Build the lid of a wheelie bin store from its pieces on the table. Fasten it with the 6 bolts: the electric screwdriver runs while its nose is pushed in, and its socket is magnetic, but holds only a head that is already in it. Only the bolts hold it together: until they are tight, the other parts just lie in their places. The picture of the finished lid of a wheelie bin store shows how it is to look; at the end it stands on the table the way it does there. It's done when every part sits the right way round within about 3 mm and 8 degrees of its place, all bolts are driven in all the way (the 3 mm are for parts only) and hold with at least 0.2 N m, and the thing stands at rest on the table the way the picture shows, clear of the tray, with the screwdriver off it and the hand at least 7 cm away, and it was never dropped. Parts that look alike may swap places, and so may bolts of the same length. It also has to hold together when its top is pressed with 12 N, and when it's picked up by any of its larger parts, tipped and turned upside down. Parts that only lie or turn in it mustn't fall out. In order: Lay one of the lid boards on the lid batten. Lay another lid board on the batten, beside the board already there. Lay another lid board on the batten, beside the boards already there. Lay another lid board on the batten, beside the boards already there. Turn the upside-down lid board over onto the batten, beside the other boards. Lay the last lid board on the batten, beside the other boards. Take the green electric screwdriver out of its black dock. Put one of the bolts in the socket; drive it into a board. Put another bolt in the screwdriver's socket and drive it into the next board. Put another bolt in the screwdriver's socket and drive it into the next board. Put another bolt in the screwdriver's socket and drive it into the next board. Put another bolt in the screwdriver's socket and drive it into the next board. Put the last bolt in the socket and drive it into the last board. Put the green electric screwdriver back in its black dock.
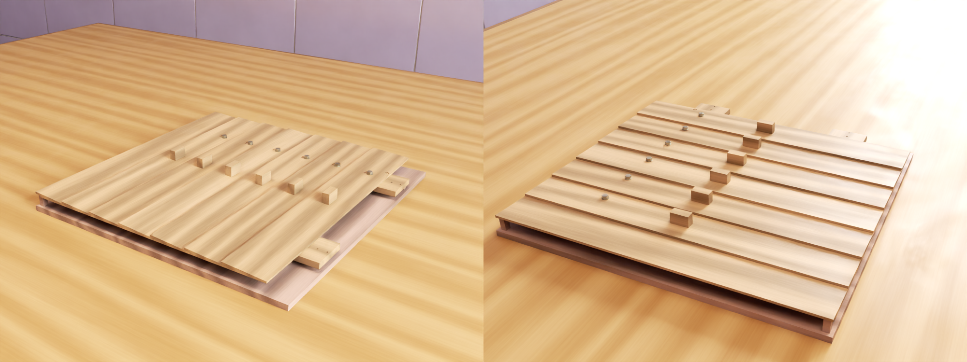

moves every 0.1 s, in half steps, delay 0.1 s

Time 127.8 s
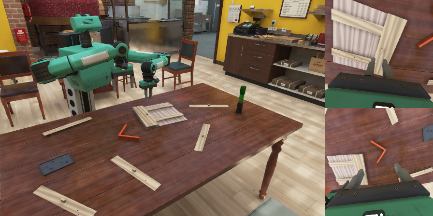C526 R443608524500600500410500456078e357573494 L477644590500600500417500444022e500600679

R442510417500550500486 L552426514500478500500
R442510417499550502500 L560436515500480500500
R444510414499552502486 L567444515500480500500
R443510416498554499500e437512494 L567456515500482500500
R442510417498556499487 L563462513500484500500
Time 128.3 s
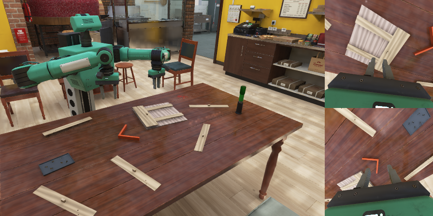C526 R429611500500600501400500501050e338577490 L493628593499600500429500429022e500592684

R444508417500556500500 L555462511500488500500e499474506
R444510414499556502491 L545462510501492498500e497466505
R441514415499556502500e454512501 L534468509501494498500
R438514416500560500500 L524472506
R439514414498562499500 L516478504498496499500
